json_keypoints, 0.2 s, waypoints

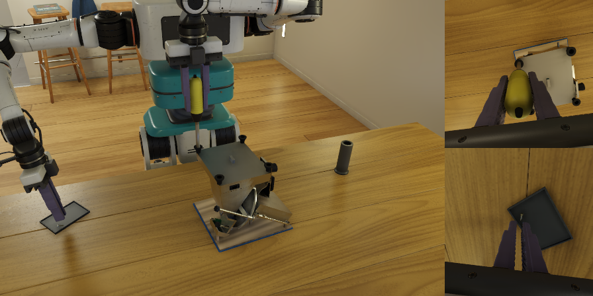R 355 -454 45, 14 16 -98, -99 9 -13, 9. L 372 -61 332, 1 1 -100, -2 100 1, 34. Base. Camera 1229 -258 753, -81 25 -53, 30 96 0
{"right": {"points": [338.1, -474.0, 162.4, 369.5, -455.6, 47.1, 340.4, -452.8, 43.4]}, "left": {"points": [370.8, -62.1, 452.1, 371.2, -34.6, 332.2, 372.0, -88.4, 332.0]}, "base": [0.0, 0.0, 0.000]}

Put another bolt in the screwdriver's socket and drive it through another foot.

{"right": {"points": [338.2, -474.0, 161.4, 369.7, -455.6, 46.1, 340.3, -452.8, 42.4]}, "left": {"points": [371.0, -61.2, 447.1, 371.3, -39.5, 327.0, 371.9, -83.3, 327.1]}, "base": [-0.1, 0.0, 0.000]}
